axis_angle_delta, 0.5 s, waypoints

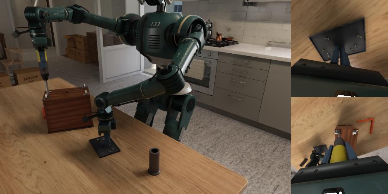R 576 -193 344, 1 0 -100, -20 -98 0, 37. L 449 99 15, -1 1 -100, -68 -73 0, 7. Base. Camera 886 822 577, -63 -68 -38, -74 68 1

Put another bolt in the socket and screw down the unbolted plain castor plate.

right position: -0.1 0.1 0.3; rotation: -0.73 -0.63 0.26 0.2; gripper: 0.1
left position: 0.0 0.0 -0.1; rotation: -0.02 -0.96 0.27 0.1; gripper: 0.2
base: 0.0 0.0 0.0
